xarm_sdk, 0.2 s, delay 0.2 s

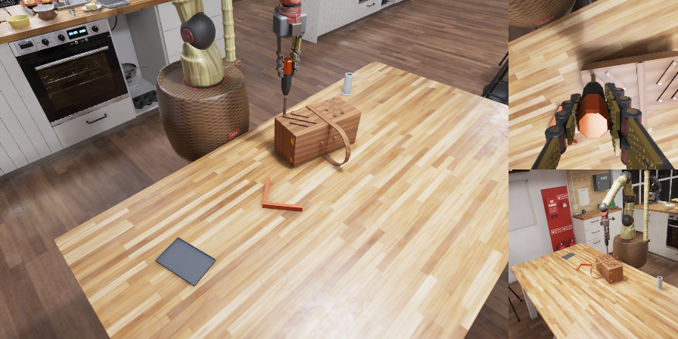R 398 89 1096, -2 0 -100, 34 94 -1, 31. Base. Camera 1090 -684 1587, -55 49 -67, 68 73 -2
arm.set_servo_cartesian([398.4, 88.9, 1096.3, -179.5, -1.2, 159.8])
arm.set_gripper_position(201)
base.move(0.0, 0.0, 0.0)

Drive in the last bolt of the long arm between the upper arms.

arm.set_servo_cartesian([396.7, 88.4, 1092.6, -179.7, -1.3, 159.8])
arm.set_gripper_position(0)
